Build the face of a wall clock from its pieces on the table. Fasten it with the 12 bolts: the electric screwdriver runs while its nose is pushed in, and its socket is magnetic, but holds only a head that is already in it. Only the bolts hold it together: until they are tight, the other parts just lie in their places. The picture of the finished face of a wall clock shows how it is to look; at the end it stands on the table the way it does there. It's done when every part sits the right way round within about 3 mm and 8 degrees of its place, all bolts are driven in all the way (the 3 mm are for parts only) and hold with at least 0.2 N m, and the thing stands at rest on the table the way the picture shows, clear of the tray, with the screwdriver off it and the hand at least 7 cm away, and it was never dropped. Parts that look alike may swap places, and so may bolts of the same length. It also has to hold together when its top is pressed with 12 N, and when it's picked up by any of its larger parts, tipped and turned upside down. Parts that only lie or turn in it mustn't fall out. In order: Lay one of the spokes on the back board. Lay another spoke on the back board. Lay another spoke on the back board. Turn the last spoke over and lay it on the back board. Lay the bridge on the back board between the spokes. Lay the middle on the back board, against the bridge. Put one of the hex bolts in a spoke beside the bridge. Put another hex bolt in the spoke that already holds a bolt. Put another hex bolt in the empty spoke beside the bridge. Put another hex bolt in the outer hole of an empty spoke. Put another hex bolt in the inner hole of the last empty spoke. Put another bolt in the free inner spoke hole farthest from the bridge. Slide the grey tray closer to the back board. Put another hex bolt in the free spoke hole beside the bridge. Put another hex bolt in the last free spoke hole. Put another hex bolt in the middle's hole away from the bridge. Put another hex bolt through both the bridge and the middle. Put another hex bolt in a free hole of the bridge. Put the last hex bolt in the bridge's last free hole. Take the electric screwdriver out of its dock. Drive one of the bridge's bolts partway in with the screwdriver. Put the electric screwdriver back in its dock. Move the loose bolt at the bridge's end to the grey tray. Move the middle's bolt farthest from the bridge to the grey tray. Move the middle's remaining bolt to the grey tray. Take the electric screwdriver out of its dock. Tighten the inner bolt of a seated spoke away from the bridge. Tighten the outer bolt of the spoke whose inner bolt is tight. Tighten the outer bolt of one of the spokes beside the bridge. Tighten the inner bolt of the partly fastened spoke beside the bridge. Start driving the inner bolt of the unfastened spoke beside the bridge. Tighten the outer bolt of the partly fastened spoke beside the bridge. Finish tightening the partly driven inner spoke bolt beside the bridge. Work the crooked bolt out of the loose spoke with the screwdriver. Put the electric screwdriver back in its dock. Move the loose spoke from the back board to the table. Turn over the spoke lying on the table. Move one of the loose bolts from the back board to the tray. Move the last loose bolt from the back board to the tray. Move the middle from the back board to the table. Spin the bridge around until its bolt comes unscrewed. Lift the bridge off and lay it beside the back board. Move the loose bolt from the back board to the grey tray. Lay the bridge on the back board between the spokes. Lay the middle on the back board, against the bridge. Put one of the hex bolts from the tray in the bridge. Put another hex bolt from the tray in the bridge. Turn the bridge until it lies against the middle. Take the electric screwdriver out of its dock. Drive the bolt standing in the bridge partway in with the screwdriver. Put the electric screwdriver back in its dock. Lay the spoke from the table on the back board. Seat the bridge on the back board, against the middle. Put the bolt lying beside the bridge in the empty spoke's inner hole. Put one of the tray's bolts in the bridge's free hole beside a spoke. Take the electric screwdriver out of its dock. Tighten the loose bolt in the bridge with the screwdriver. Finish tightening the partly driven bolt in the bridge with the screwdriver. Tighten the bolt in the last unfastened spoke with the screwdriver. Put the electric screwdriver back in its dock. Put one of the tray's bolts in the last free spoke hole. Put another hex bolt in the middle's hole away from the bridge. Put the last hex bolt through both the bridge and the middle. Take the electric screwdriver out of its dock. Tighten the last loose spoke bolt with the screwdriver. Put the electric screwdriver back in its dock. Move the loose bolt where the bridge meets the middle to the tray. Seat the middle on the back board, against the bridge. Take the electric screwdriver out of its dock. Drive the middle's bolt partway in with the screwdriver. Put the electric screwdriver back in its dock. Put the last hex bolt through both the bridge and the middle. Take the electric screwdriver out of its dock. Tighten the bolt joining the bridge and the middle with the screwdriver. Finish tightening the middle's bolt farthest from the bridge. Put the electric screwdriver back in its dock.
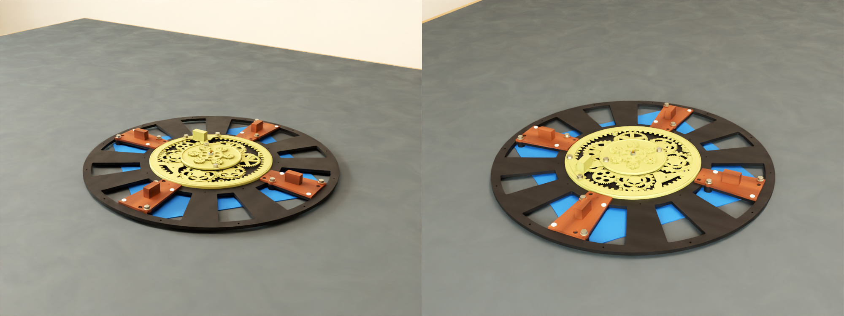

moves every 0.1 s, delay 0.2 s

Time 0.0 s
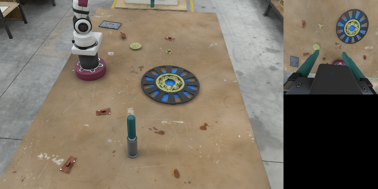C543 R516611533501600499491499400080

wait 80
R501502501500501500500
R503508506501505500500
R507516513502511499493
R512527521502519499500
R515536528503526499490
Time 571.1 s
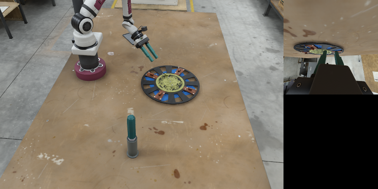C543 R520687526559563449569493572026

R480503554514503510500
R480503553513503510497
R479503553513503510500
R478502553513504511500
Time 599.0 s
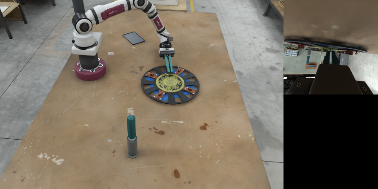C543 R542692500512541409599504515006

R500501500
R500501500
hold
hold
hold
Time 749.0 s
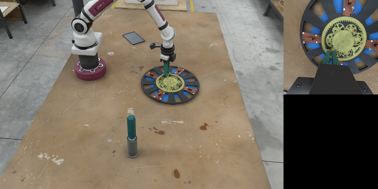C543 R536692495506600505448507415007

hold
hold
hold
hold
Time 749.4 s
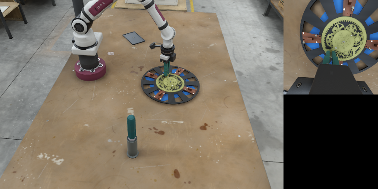C543 R536692495506600505448507415007

hold
hold
hold
hold
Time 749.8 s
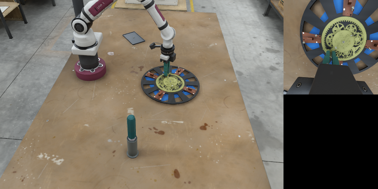C543 R536692495506600505448507415007

hold
hold
hold
hold
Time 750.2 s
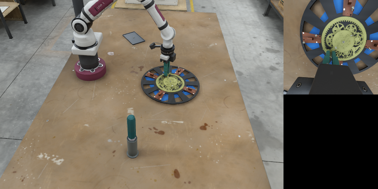C543 R536692495506600505448507415007

hold
hold
hold
hold
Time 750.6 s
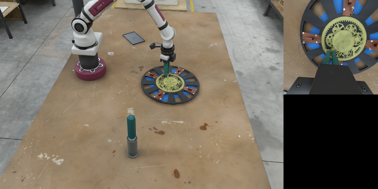C543 R536692495506600505448507415007

hold
hold
hold
hold
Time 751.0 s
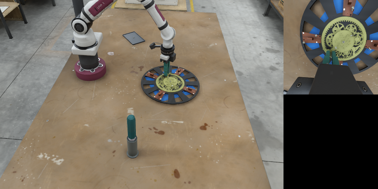C543 R536692495506600505448507415007

hold
hold
R500500500499500501500
R500500500498500502500
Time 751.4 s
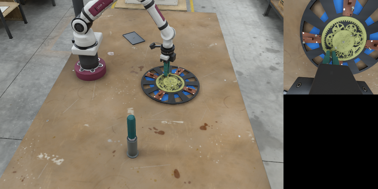C543 R536692495506600505448507415007

R500501500498500502500
R500501500498500502500
hold
R500502500498499501500
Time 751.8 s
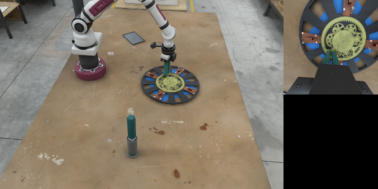C543 R536692495503600502447504415007

R500502500498499502500
R500502500498500502500
R500502500498500501500
hold
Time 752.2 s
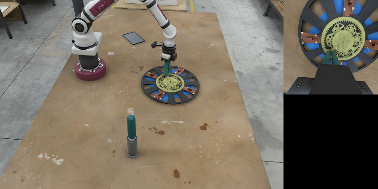C543 R536692495501600500448500415007

hold
hold
hold
hold
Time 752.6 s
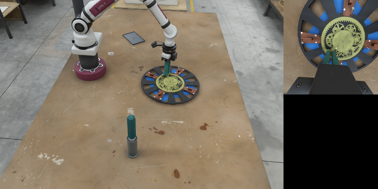C543 R536692495501600499448499415007

hold
hold
hold
hold
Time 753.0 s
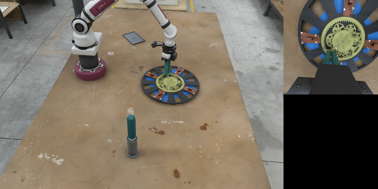C543 R536692495501600499448499415007

hold
hold
hold
hold
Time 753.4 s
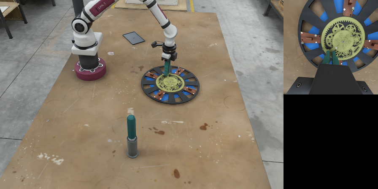C543 R536692495501600499448499415007

hold
hold
hold
hold
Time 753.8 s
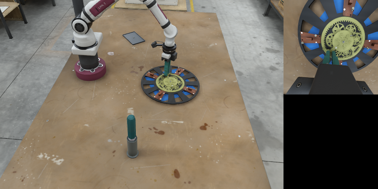C543 R536692495501600499448499415007

hold
hold
hold
hold
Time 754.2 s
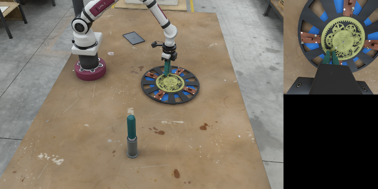C543 R536692495501600499448499415007

hold
hold
hold
hold
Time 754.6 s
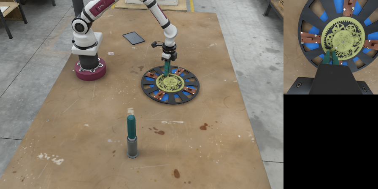C543 R536692495501600499448499415007

hold
hold
hold
hold
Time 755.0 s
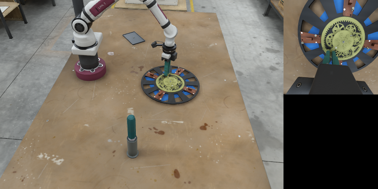C543 R536692495501600499448499415007

hold
hold
hold
hold
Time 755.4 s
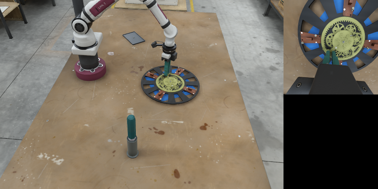C543 R536692495501600499448499415007

hold
hold
hold
hold
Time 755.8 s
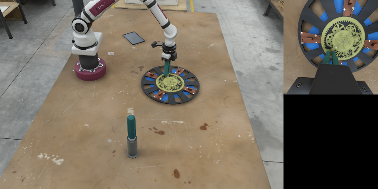C543 R536692495501600499448499415007

hold
hold
hold
hold
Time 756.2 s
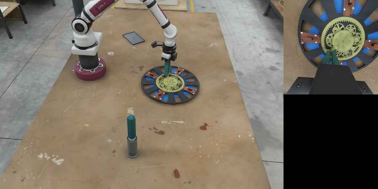C543 R536692495501600499448499415007

hold
hold
hold
hold
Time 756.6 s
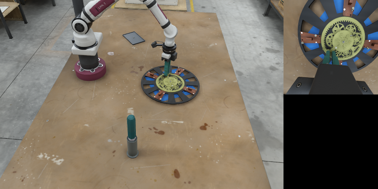C543 R536692495501600499448499415007

hold
hold
hold
hold
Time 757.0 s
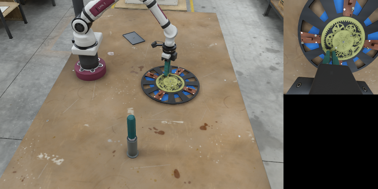C543 R536692495501600499448499415007

hold
hold
hold
hold
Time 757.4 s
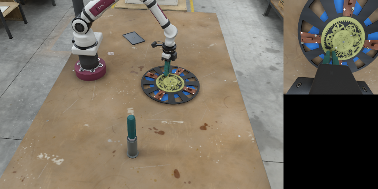C543 R536692495501600499448499415007

hold
hold
hold
hold
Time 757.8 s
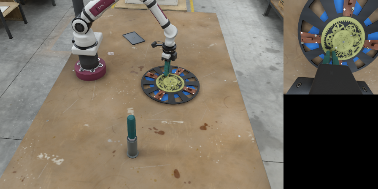C543 R536692495501600499448499415007

hold
R500502500500499500500
R500502500500498500500
R500502500500498500500
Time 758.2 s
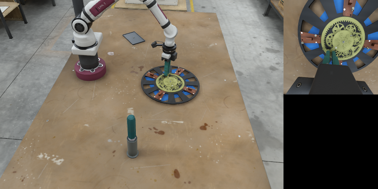C543 R536692495501600499448499414007

R500502500500498500500
R500502500500497500500
hold
hold
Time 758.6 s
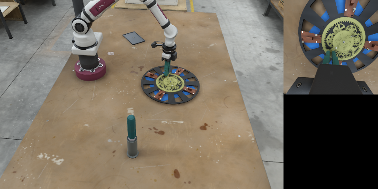C543 R536692495501600499450500413007

R500502500499499500500
hold
hold
hold
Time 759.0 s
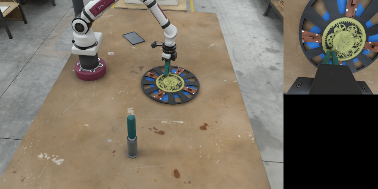C543 R536692495501600499453499412007

hold
hold
hold
hold
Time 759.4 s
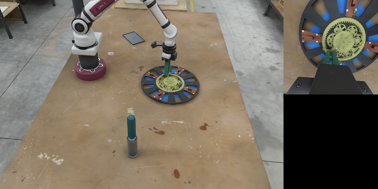C543 R536692495501600499453499412007

hold
hold
hold
hold
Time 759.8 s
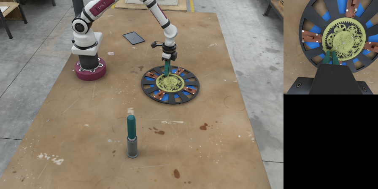C543 R536692495501600499453499412007

hold
hold
hold
hold
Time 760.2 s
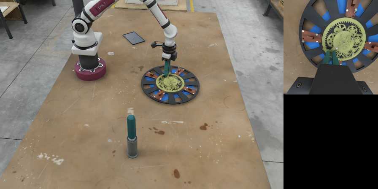C543 R536692495501600499453499412007

hold
hold
hold
hold
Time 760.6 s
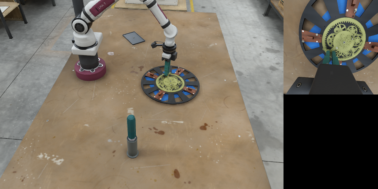C543 R536692495501600499453499412007

hold
hold
hold
hold
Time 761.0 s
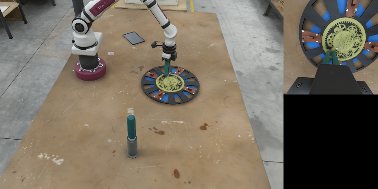C543 R536692495501600499453499412007

hold
hold
hold
hold
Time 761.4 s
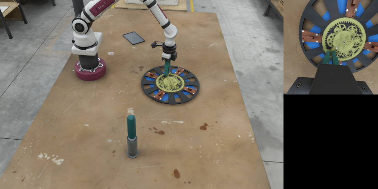C543 R536692495501600499453499412007

hold
hold
hold
hold
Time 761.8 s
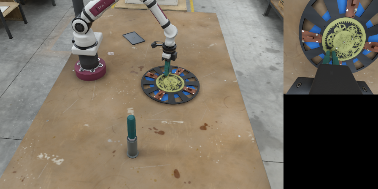C543 R536692495501600499453499412007

hold
hold
hold
hold
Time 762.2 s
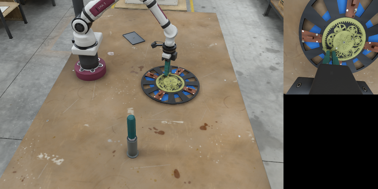C543 R536692495501600499453499412007

hold
hold
hold
hold
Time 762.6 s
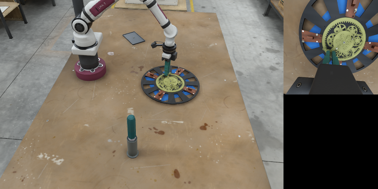C543 R536692495501600499453499412007

hold
hold
hold
hold
